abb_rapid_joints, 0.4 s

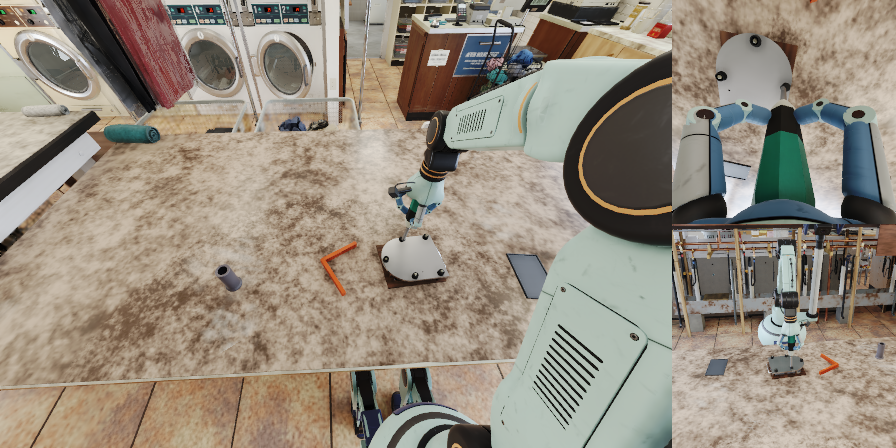R joints 4 12 100 4 57 9, 451 -25 158, -1 4 -100, 96 -27 -2, 29, tips 0 -24 131, 19 9 131, -20 12 131. Torso joints 155. Base. Camera 54 207 639, 62 -3 -78, -4 -100 0
MoveAbsJ [4.4,12.3,100.2,3.6,56.9,9.2], vmax, fine, tool0;
g_MoveTo 29.1;
Set_thumb [0.0,-23.7,130.9];
Set_index [19.2,8.9,131.3];
Set_middle [-19.6,11.7,130.6];
Set_torso [155.0];
Set_base [0.0,0.0,0.0];

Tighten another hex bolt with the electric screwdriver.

MoveAbsJ [4.4,11.6,99.8,3.5,58.4,9.3], vmax, fine, tool0;
g_MoveTo 13.7;
Set_thumb [0.0,-4.6,119.6];
Set_index [-7.1,-4.6,110.2];
Set_middle [4.4,-2.0,111.5];
Set_base [0.0,-0.2,0.0];
